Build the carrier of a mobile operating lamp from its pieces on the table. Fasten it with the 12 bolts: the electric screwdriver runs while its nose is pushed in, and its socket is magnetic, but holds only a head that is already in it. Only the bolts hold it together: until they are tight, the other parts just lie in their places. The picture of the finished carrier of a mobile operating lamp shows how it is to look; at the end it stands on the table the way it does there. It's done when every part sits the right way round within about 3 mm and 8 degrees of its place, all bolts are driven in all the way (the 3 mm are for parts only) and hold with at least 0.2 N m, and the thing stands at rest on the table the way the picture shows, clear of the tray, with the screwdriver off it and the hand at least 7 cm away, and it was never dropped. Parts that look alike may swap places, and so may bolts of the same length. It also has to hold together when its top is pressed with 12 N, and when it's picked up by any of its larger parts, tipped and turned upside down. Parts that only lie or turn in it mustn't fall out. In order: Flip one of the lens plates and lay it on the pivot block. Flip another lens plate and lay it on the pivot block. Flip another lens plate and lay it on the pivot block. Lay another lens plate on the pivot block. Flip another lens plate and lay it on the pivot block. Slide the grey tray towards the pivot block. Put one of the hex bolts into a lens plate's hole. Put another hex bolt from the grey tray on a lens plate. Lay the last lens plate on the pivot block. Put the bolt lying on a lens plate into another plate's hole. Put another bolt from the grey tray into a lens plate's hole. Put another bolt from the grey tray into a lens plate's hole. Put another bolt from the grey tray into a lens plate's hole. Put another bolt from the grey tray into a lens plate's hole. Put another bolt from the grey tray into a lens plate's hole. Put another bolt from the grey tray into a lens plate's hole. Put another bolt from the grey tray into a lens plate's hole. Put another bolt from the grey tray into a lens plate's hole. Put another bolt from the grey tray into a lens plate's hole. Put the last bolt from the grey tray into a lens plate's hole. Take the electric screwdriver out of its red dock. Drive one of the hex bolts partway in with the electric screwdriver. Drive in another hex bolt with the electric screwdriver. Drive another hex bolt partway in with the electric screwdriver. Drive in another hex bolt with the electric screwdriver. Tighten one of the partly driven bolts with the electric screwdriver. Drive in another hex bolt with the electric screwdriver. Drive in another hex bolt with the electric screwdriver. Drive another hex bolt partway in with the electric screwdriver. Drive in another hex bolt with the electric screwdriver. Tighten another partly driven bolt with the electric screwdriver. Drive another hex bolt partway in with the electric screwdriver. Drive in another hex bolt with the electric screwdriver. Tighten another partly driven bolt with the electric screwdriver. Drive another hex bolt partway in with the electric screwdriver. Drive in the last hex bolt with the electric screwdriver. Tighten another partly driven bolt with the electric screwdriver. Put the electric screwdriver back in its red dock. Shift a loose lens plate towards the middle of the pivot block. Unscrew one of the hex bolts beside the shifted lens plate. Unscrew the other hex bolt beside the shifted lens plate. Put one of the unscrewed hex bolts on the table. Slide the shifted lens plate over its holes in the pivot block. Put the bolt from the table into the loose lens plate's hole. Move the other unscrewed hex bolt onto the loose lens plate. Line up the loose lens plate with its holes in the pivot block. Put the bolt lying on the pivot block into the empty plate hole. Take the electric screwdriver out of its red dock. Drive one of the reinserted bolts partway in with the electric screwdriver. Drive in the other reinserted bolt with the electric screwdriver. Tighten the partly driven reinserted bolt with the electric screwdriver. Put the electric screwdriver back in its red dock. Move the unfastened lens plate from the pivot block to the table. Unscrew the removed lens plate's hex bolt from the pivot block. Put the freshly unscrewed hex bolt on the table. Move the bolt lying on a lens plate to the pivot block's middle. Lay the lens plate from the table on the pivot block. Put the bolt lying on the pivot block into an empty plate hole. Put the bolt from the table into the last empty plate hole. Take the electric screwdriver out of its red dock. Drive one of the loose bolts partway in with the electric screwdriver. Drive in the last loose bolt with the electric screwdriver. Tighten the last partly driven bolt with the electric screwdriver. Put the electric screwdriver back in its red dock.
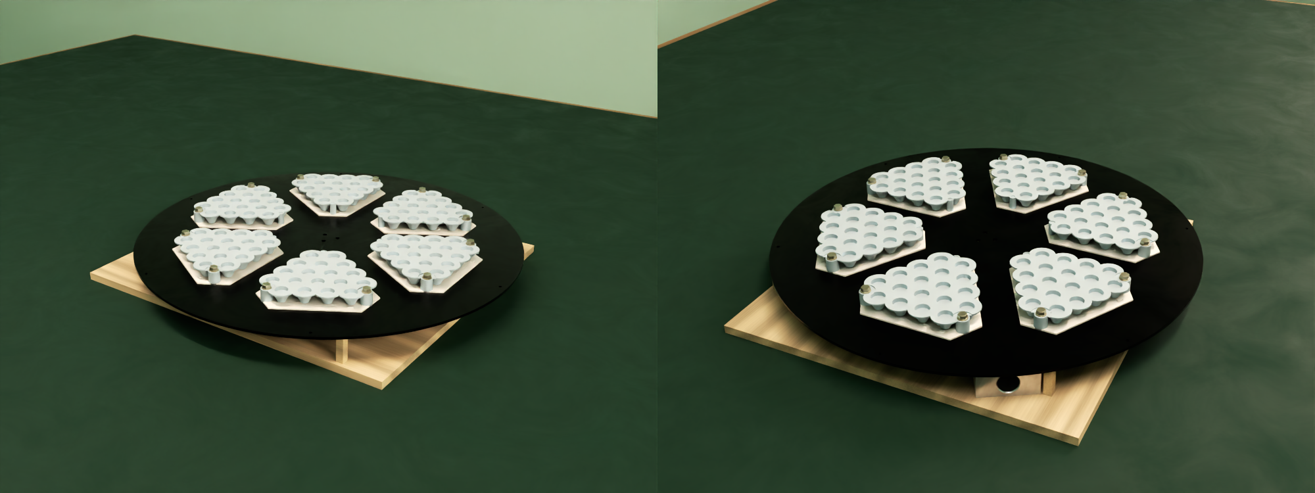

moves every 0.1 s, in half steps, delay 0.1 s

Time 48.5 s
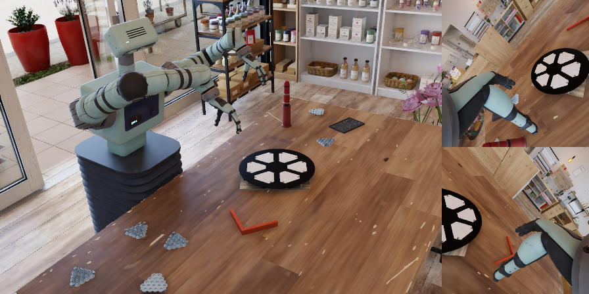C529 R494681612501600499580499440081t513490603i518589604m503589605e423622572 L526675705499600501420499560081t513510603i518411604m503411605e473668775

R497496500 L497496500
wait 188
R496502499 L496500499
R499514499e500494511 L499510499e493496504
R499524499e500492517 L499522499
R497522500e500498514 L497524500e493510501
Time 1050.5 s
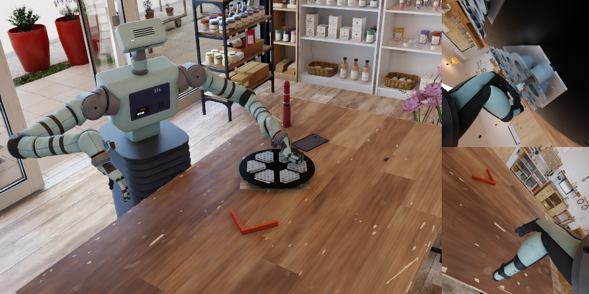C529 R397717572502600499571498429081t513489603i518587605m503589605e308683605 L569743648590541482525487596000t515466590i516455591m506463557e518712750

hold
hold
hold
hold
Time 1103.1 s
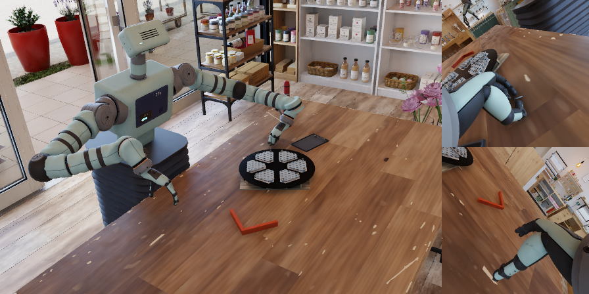C529 R437717560502600499589498455081t513489603i518587605m503589605e342683563 L545755706482596520561495579006t515474590i515447592m505463562e508704754

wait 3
L500500503
L500502503t500499500i500502500
L499502501i500502500
Lt500497499i500504499m500500498
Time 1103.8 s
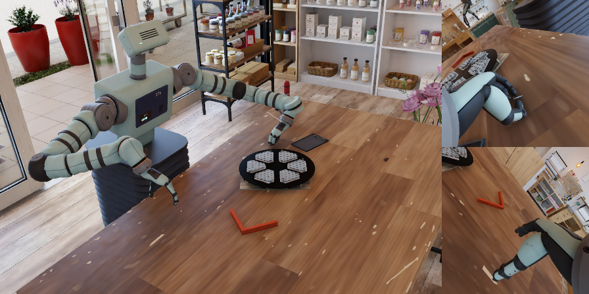C529 R436717560502600499589498455081t513489603i518587605m503589605e342683563 L545755706482597519560495579005t515473590i515448591m505463562e508704754

Lt500495498i500505498m500500497
Lt500495498i501505498
Lt500496499m500500497
Lt500498500i500501500m500500497
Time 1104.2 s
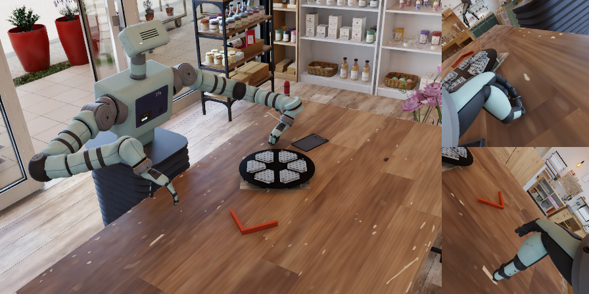C529 R437717560502600499589498455081t513489603i518587605m503589605e342683563 L545755706482596520561495579000t515469588i516453589m505463559e508704754

Lt500498500i500502500
Lt500497499i500503500m500500497
hold
Lt500497500i500503500m500500498
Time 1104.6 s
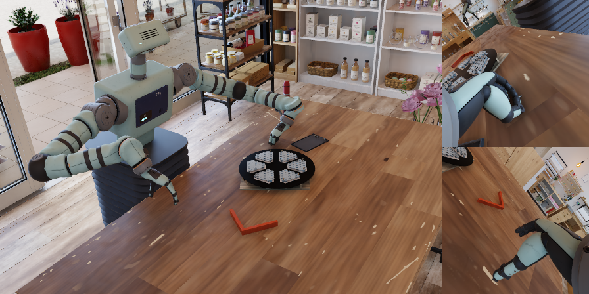C529 R437717560502600499589498455081t513489603i518587605m503589605e342683563 L545755706482596520561495579000t515467588i516455589m505463556e508704754

Lt500498500i500502500m500500498
Lt500497500m500499498
Lt501496499i501503499
hold
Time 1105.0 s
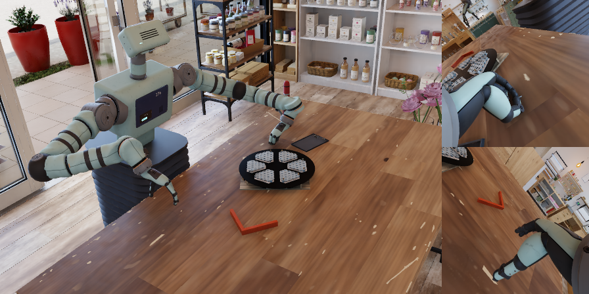C529 R437717560502600499589498455081t513489603i518587605m503589605e342683563 L545755706482596520561495579000t515466589i516455590m506462553e508704754

Li501504499
hold
Lt500496498
Li500504498m500500499
hold
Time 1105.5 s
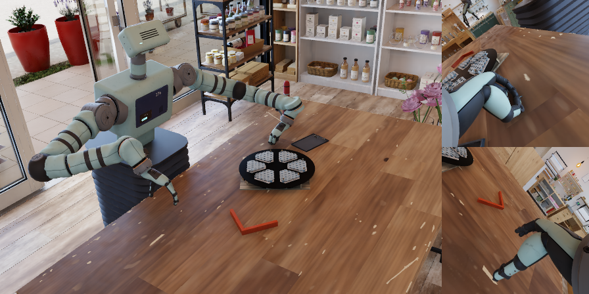C529 R437717560502600499589498455081t513489603i518587605m503589605e342683563 L545755706482596520561495579000t515466589i517455590m506462553e508704754

hold
L497496503t500497499i500502499
L496492501
L497486500499498496500t500498499m500500501
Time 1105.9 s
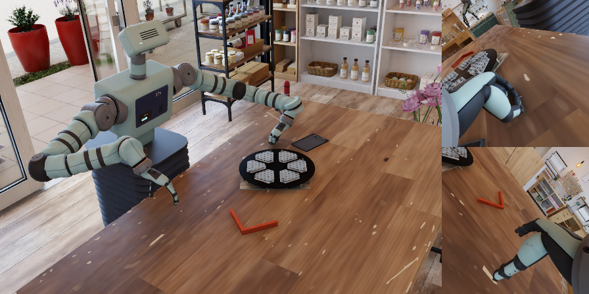C529 R437717560502600499589498455081t513489603i518587605m503589605e342683563 L544755706482596520561495579000t515466589i516455591m506462552e508704755

L497484500499494493500i500501499m500500502
L496486501497492491500t500499499
L499488501494490489500m500500502
L501488501494488489500
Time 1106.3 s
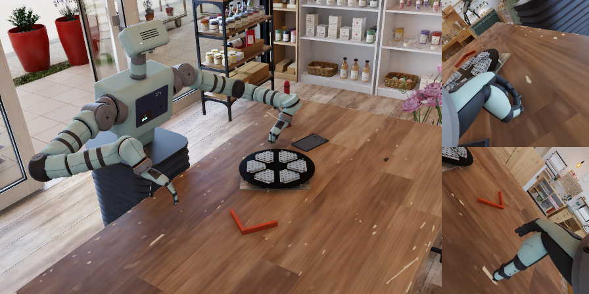C529 R437717560502600499589498455081t513489603i518587605m503589605e342683563 L544752706487598517557493582000t515466589i516455591m506462554e506704760

L500490503494486489500t500499500m500501502
L499490501496488487500
L497490500496488487500
L499490499494488489500m500500501
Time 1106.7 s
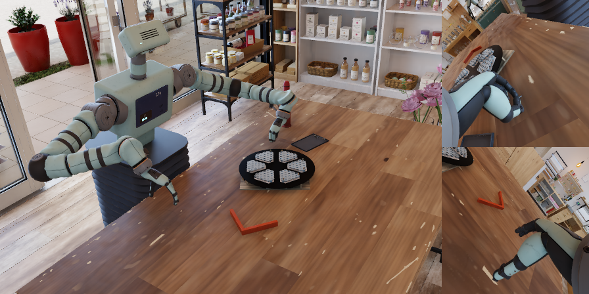C529 R437717560502600499589498455081t513489603i518587605m503589605e342683563 L545750706496599513548490587000t515466589i516455590m506463556e502704765

L499490499493488487500
L499492501494488486500
L499492501496488487500
L499492501496488487500
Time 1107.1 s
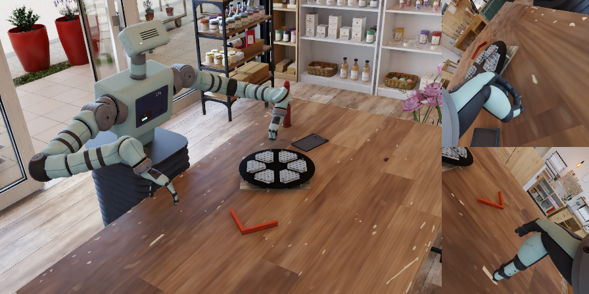C529 R437717560502600499589498455081t513489603i518587605m503589605e342683563 L545749706504599509538490592000t515466589i516455590m506463557e498706770

L500492500496488487500
L500490500494488489500
L497490500494488489500
L497492500496488487500
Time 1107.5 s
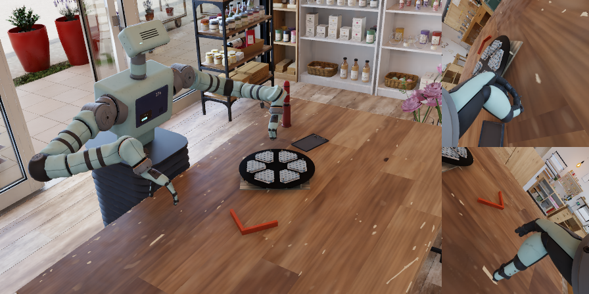C529 R437717560502600499589498455081t513489603i518587605m503589605e342683563 L546747706513599506528490595000t515466589i516455590m506463557e493707773

L499492499497488486500
L499492499497488486500
L497490500499488487500
L497490500502488487500
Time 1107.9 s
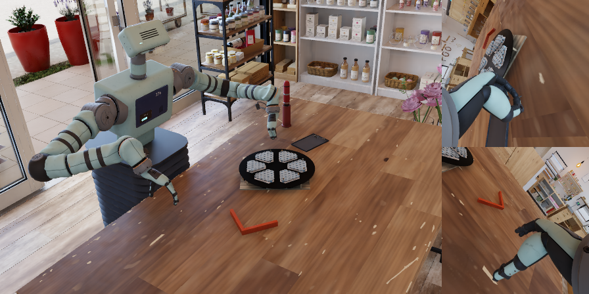C529 R437717560502600499589498455081t513489603i518587605m503589605e342683563 L546746705523597506518490598000t515466589i516455590m506463557e489709776

L499492499502488487500e486514503
L499492499500488486500
L497492500500488486500
L499490501502488487500
